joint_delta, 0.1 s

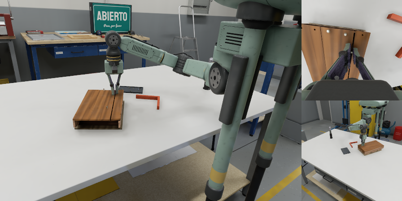R joints 24 80 -71 97 82 -111 93, 712 192 83, -1 -2 -100, -38 -92 2, 5. Torso joints 607. Base. Camera -174 598 460, 75 -53 -40, -56 -83 5

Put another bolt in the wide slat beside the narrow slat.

R499505506500505495501501 B500500500
